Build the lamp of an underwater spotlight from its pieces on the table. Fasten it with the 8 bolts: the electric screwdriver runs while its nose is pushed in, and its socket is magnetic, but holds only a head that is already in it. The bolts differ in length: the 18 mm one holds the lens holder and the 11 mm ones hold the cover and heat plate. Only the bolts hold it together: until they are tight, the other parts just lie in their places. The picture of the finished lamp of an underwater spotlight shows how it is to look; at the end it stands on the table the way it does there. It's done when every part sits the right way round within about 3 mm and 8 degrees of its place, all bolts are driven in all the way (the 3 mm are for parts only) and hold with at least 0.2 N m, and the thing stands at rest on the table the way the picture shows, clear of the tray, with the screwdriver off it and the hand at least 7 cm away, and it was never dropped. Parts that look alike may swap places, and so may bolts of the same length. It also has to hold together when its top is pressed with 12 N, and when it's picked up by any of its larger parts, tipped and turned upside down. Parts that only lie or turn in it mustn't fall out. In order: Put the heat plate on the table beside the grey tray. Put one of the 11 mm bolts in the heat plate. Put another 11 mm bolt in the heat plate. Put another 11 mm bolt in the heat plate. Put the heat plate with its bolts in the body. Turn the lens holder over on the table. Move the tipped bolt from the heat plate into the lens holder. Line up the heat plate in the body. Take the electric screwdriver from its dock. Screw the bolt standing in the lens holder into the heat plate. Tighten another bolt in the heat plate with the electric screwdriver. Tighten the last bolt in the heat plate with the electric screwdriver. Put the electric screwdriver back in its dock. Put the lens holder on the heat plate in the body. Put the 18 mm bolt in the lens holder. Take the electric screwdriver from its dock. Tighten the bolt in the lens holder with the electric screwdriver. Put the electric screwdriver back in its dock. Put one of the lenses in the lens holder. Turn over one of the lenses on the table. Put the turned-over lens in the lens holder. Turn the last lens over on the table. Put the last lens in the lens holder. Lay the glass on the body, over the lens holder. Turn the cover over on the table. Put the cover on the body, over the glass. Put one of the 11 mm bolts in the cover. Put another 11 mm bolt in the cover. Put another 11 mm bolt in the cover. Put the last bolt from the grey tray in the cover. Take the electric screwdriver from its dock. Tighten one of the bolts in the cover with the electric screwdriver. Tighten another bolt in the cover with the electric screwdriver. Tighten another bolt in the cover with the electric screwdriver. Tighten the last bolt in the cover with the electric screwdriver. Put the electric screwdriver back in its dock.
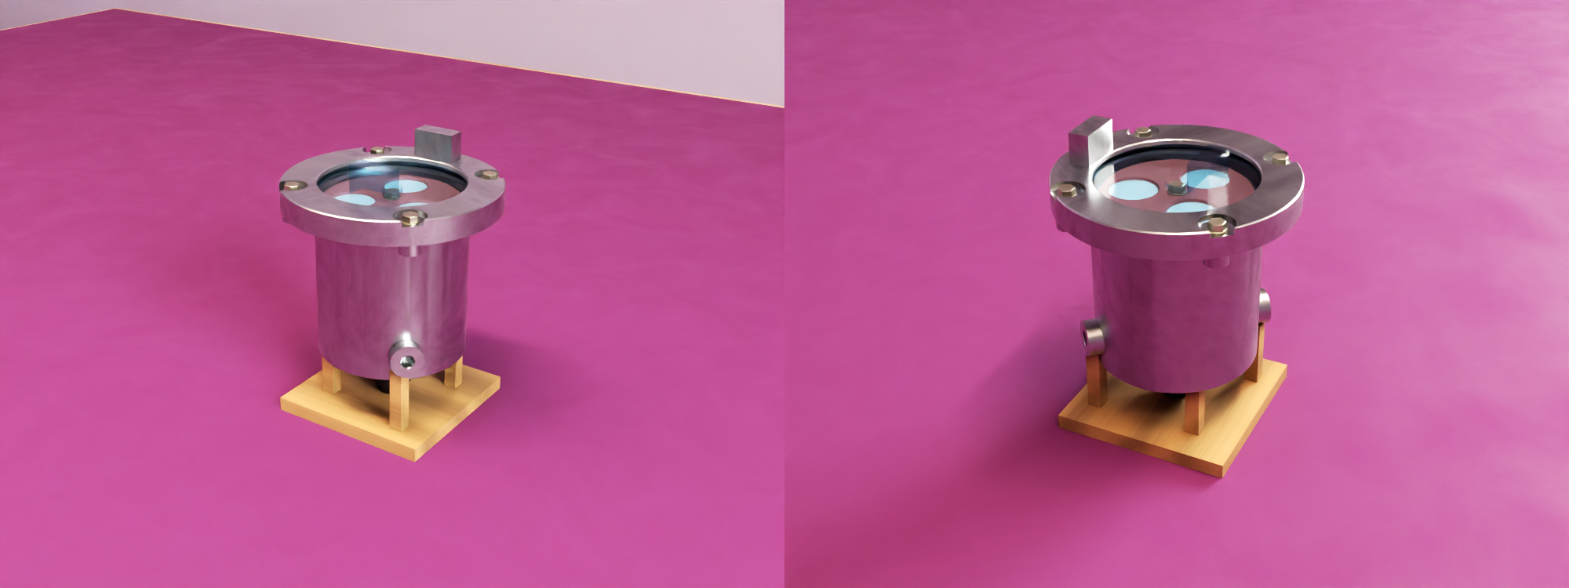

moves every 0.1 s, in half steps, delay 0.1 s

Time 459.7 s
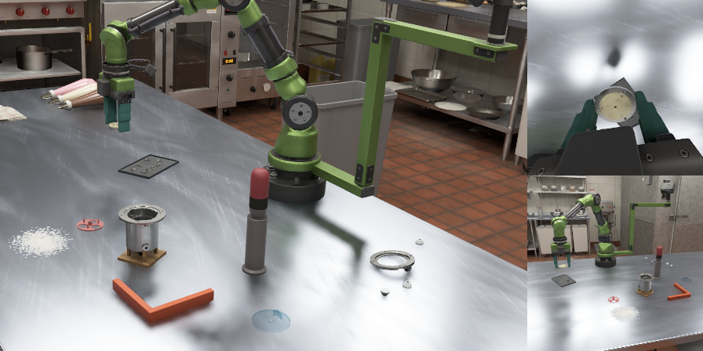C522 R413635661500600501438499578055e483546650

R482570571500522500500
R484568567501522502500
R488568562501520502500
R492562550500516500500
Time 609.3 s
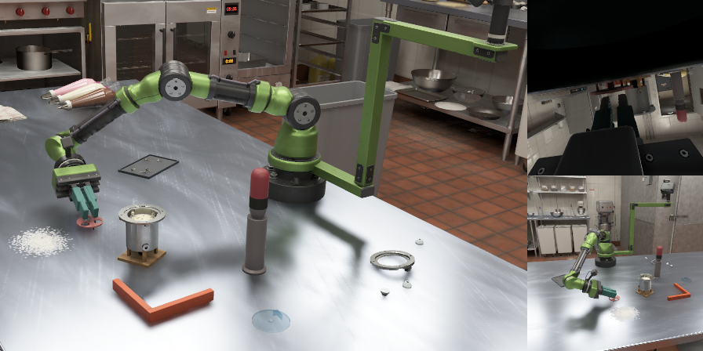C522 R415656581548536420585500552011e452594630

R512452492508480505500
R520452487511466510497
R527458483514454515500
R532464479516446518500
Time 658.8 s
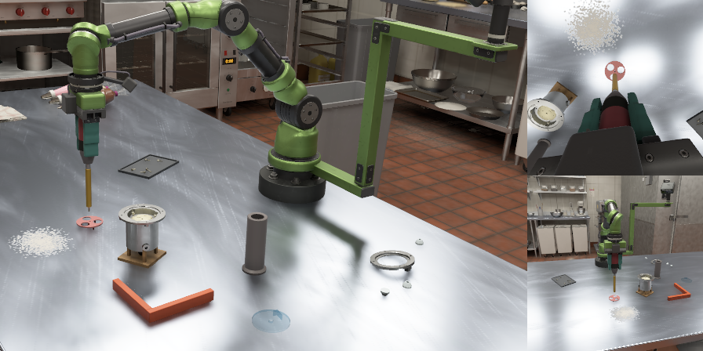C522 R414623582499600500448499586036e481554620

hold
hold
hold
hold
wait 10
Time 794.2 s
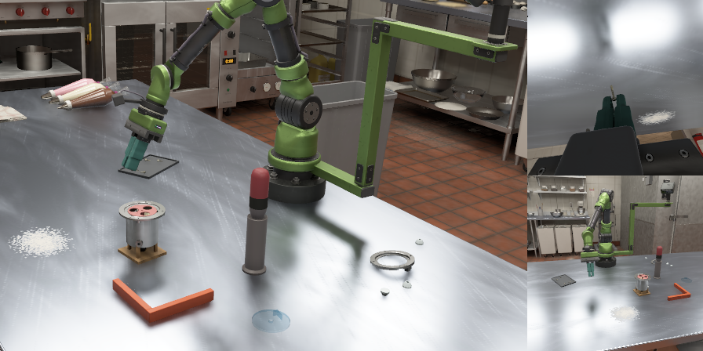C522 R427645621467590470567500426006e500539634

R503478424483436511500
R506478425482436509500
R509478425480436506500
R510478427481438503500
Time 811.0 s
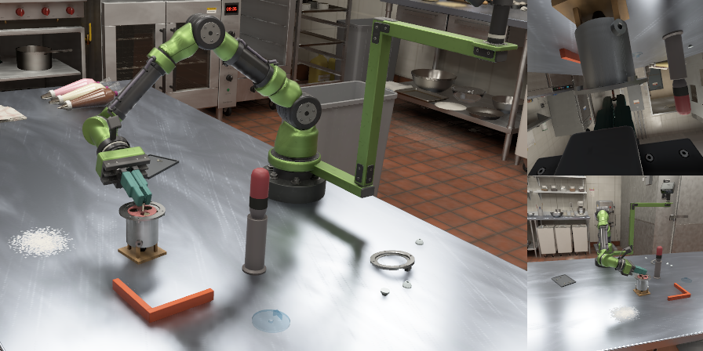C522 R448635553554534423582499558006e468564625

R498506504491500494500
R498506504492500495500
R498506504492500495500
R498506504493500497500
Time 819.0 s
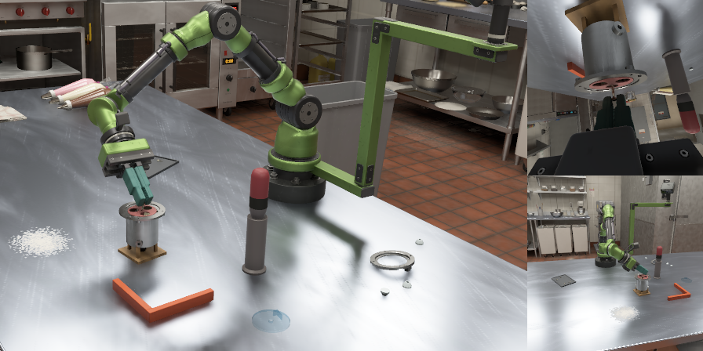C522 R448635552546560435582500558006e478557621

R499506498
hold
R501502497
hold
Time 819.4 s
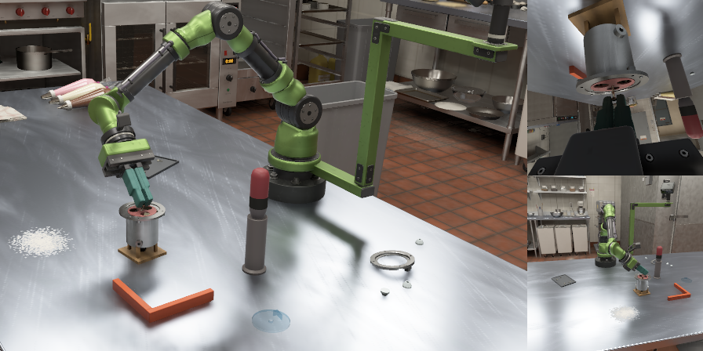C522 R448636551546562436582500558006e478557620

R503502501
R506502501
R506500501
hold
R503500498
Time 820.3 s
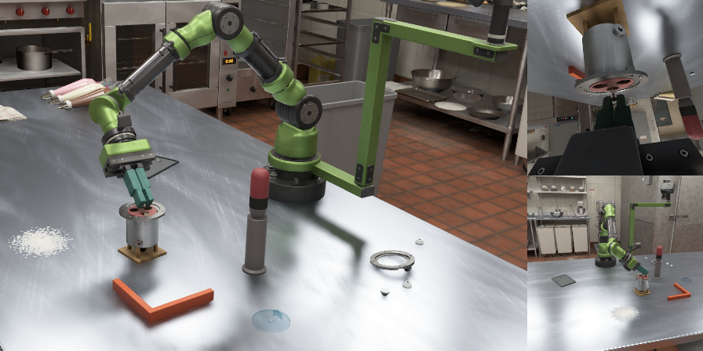C522 R449636551546562436582499558006e478557620

R507502500
hold
R505500497
R504500495
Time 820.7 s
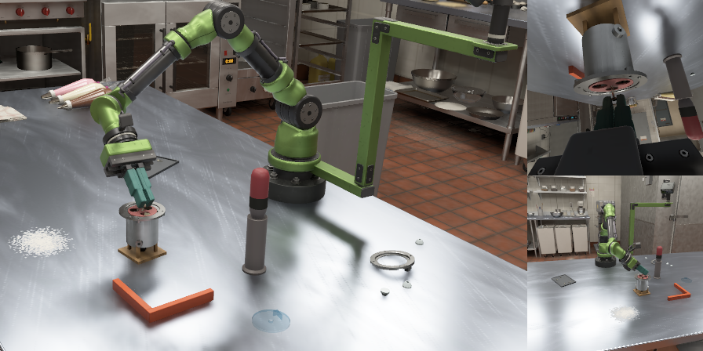C522 R449636551545562436582500557006e478556620

R501502494
R500500496495500496500
R501500497488500493500
R502498499486500493500
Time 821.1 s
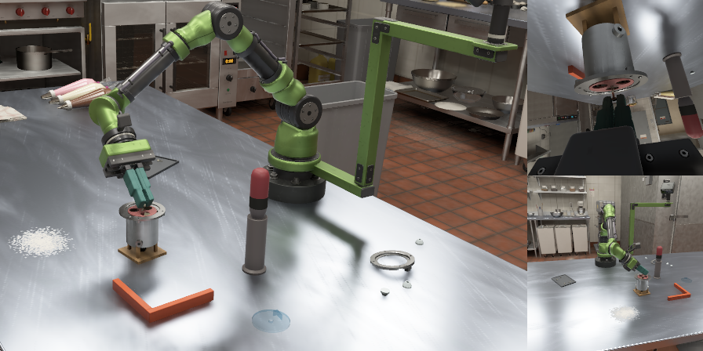C522 R449636551546560435582499557006e478557620

R502498499487500491500
R502498499487500491500
R502500499487500491500
R502502499487498491500
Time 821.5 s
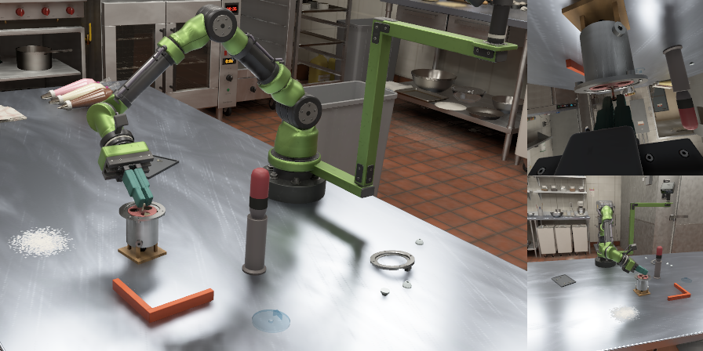C522 R448636552549551429582500557006e475559622

R502502499490498492500
R502502499490500492500
R502502499487500491500
R500502500487500491500
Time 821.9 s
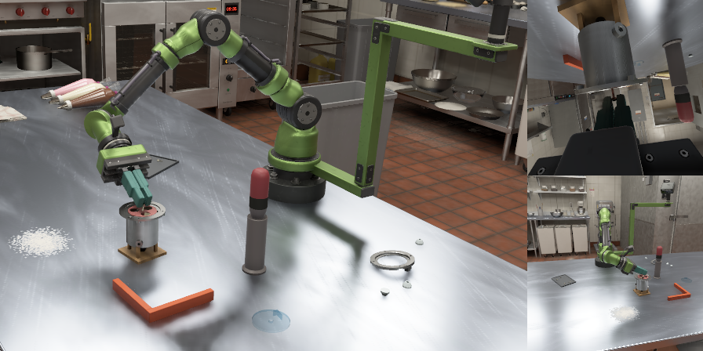C522 R448636552552543426582500557006e471561624

R500502500488500493500
R502502499488500493500
R502500499490500492500
R503502501490500492500
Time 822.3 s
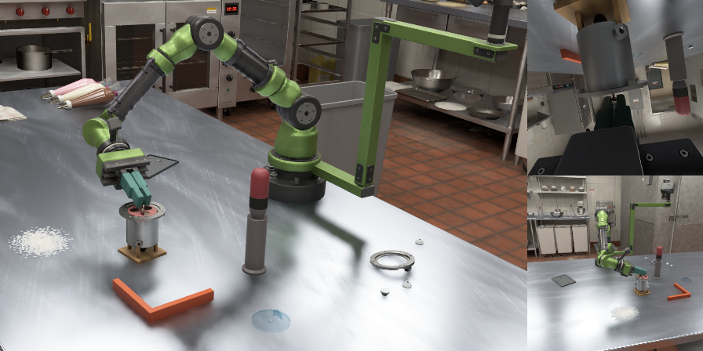C522 R447636553554533423582500557006e468565626

R503502501488500493500
R502502499488498493500
R502500499491498494500
R502500499495500496500
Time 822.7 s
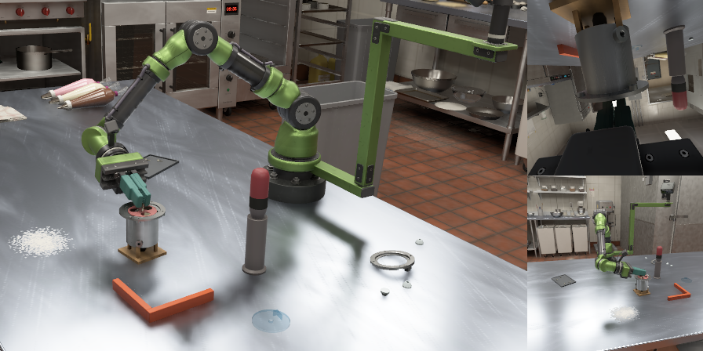C522 R447636554556524421582500558006e464568627

R503500498498500497500
hold
hold
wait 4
R503502498496498498500
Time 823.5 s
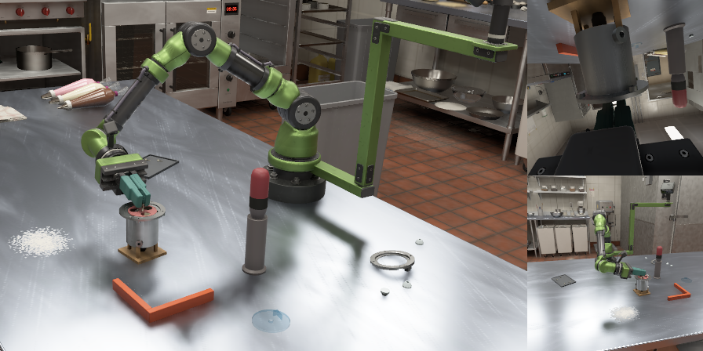C522 R447636554556523420582500557006e464569628

R502504499
R502504499496500498500
R502504499495500496500
R502504499495500496500
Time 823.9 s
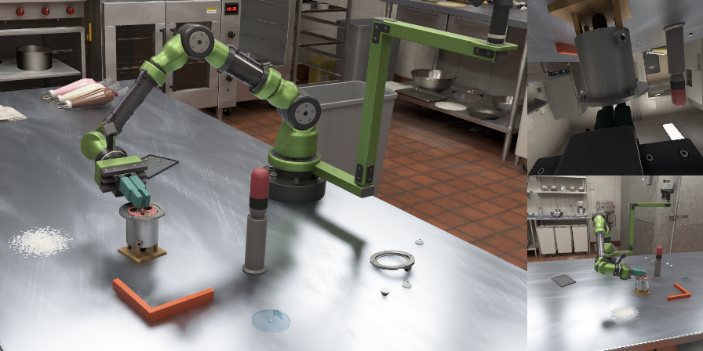C522 R447636554556520420582500558006e463570628

R502502499496500498500
hold
hold
hold
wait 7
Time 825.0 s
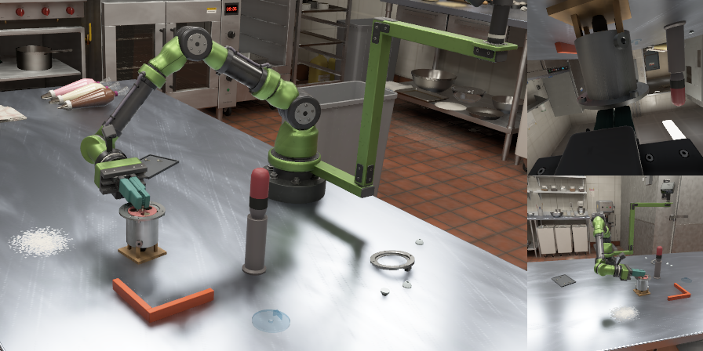C522 R447637554557518420582500558006e462572628

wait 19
R503500498499500498515
R503500498499500498505
hold
hold
R500498500
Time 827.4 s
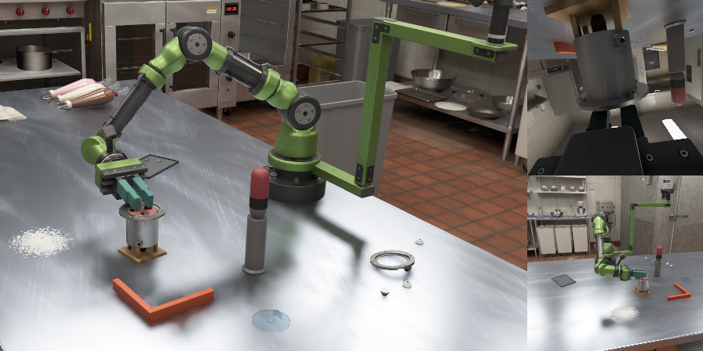C522 R447637554557517420582500558021e462572628

R500494500
R500484500501498502500
R504470500501496502500
R512456500505490504504
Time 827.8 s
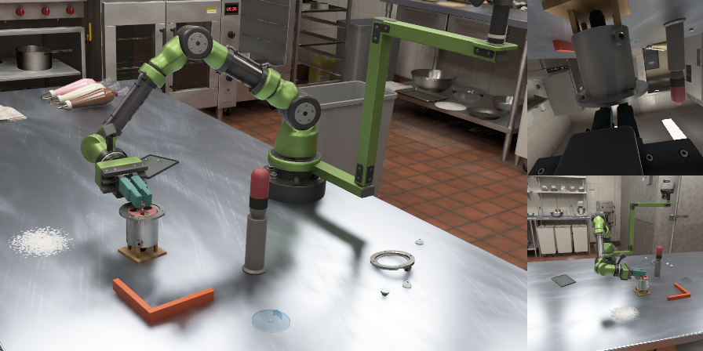C522 R447634554557518420581500558011e463569629

R523450499510480508500
R536450501514468515511
R548454500519456521500
R555458500521450525508
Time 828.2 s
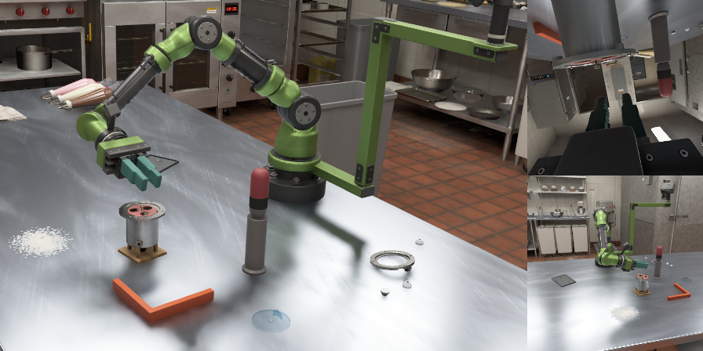C522 R454624554569530434569501573022e469563626

R555462505518448529500
R556468506517448530507
R554472506513448532500
R550476504511446531507
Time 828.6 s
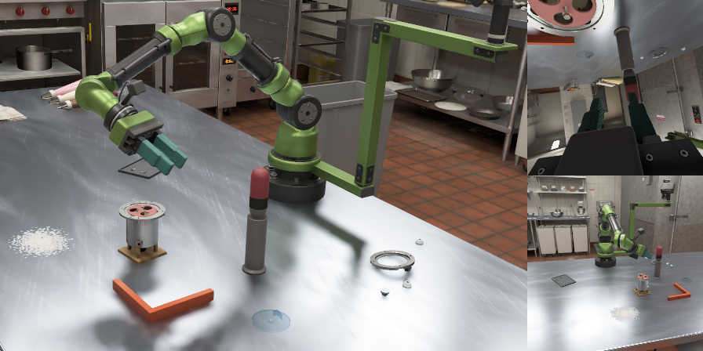C522 R465616555579551465540501592037e474559622

R550478504507446533500
R547480503503446534507
R544478502500448533500
R542480502497448533506
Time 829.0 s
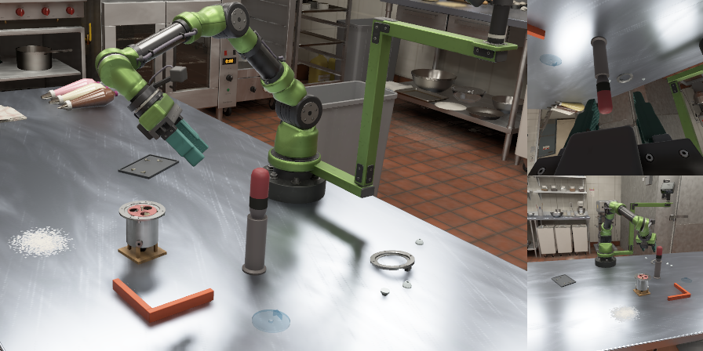C522 R476611555570571500499501600051e482556616

R542484499493446533500
R543486496490448533505
R542486495487448532500
R541488493483448530500
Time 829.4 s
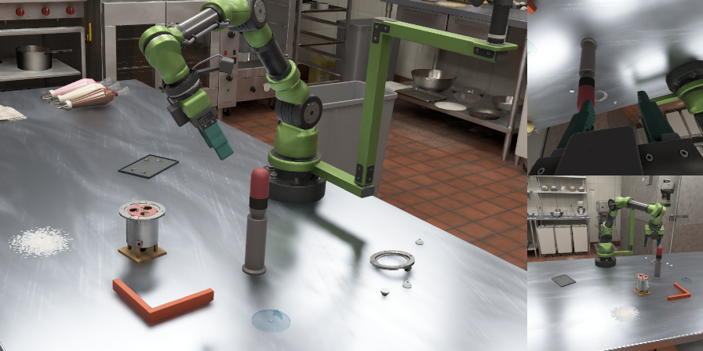C522 R485607555545587519460501592062e492550614

R541492490480448527500
R542494487477448524500
R544496486476448522500
R542500487474450519500
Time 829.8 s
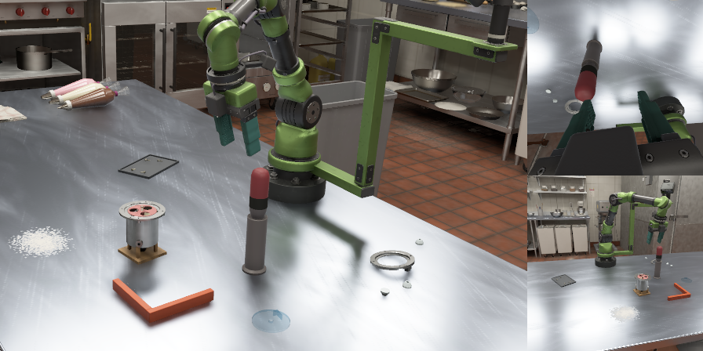C522 R494605553517597518427500568062e503544618

R538500490475454516500
R530498491480466513500
R522498493487478506500
R514500496492488503500
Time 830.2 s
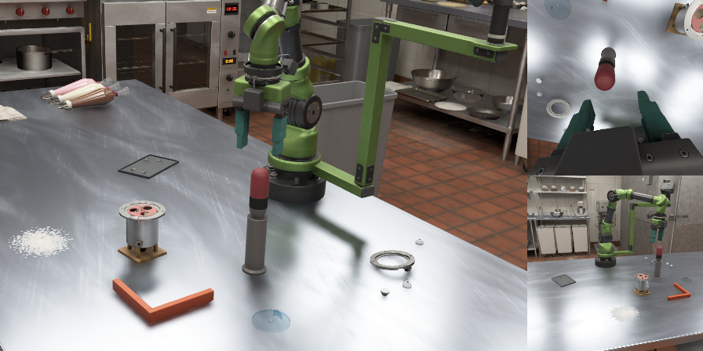C522 R503605550500600502407499538062e511538626

hold
hold
hold
hold
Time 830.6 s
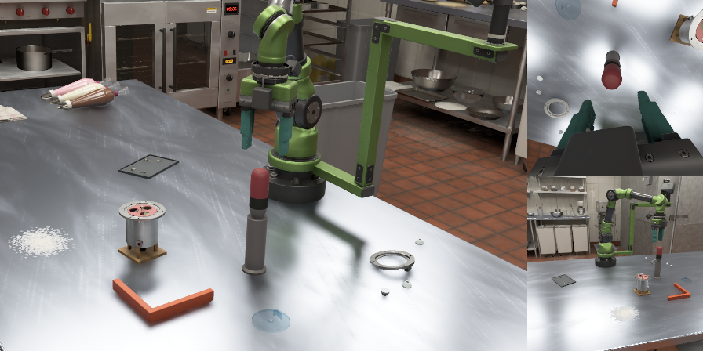C522 R504605550499600500406499534062e512538627

hold
hold
hold
hold
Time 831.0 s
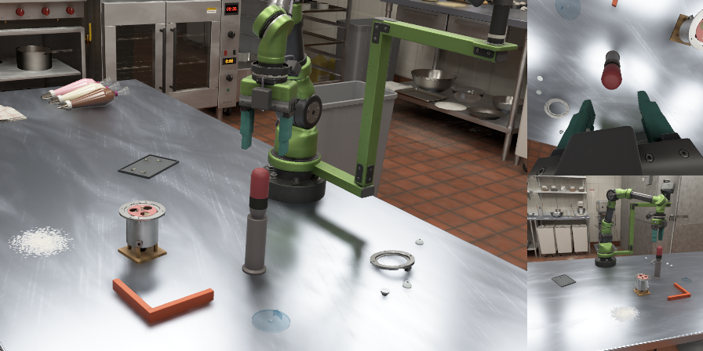C522 R504605550499600500406499535062e512538627

hold
hold
R500502500
R500508500
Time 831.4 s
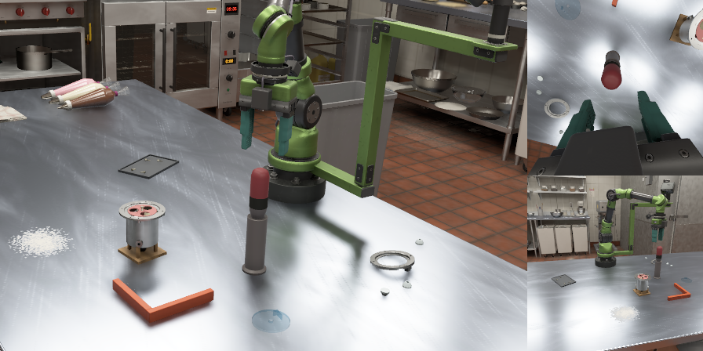C522 R504605550499600500406499535062e512538627

R499514498
R498528494
R497542492
R496552491
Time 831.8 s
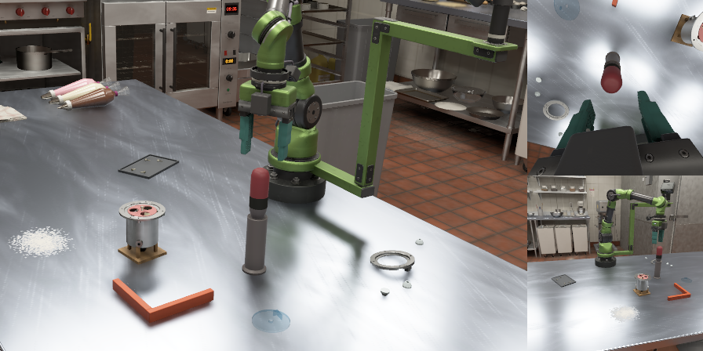C522 R504609549499600500406499535062e511538626

R498558489500500500494
R499560491
R499558491500498500490
R499550491
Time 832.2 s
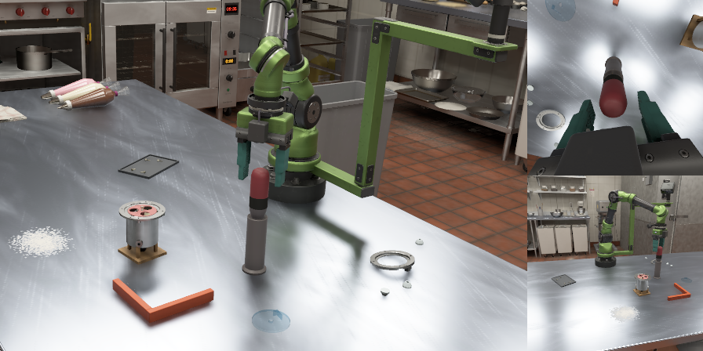C522 R503621547499600500406499535062e508541621

R497542492
R498532494
R500522496
R499514498
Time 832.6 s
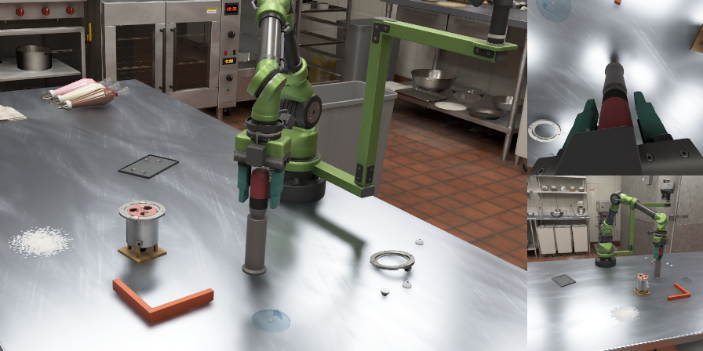C522 R503631546499600500406499534052e506543617

R499508498
R499504498
hold
hold
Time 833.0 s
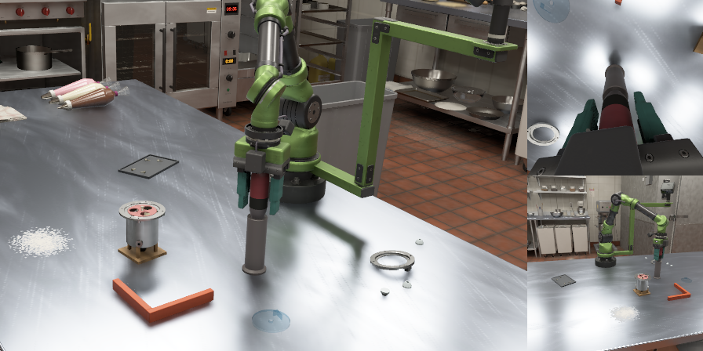C522 R503633545499600500406499534052e505544616

R500500500500500500460
R500500500500500500460
R500500500500500500460
hold
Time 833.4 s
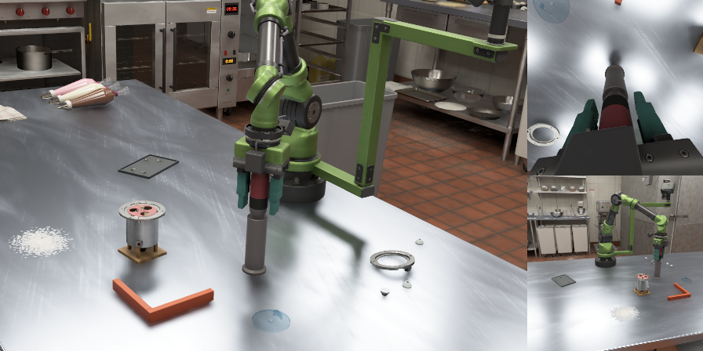C522 R503633545499600500406499534052e505544616

R500500500500500500460
R502500499500500500490
R502500499500500500490
R502500499500500500490
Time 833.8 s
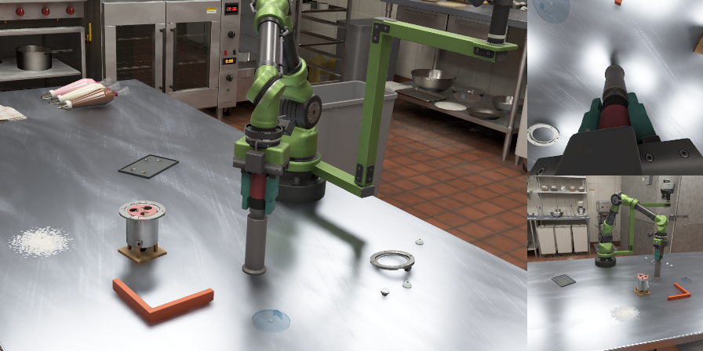C522 R503633545499600500406499534036e505544616

hold
hold
hold
hold
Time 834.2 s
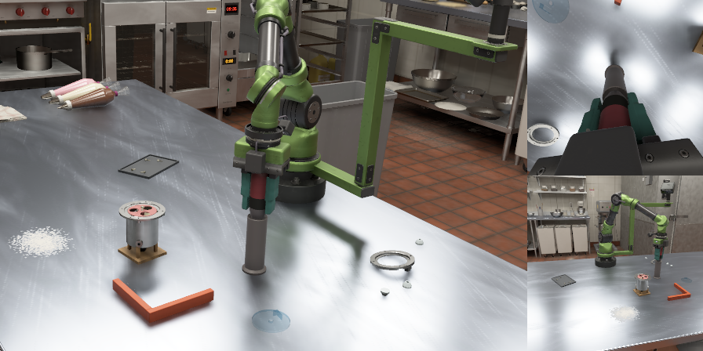C522 R503633545499600500406499534036e505544616

hold
hold
hold
hold
